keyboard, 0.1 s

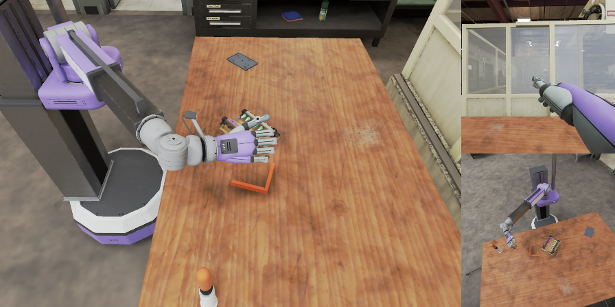R 72 568 547, 57 58 58, 81 -48 -32, 0, tips 64 95 80, 23 89 110, 5 93 116, -14 87 111, -33 76 96. Base. Camera 1655, 0 75 66, 100 0 0

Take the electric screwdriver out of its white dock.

> a8 r4 s19 i2 e3 l1
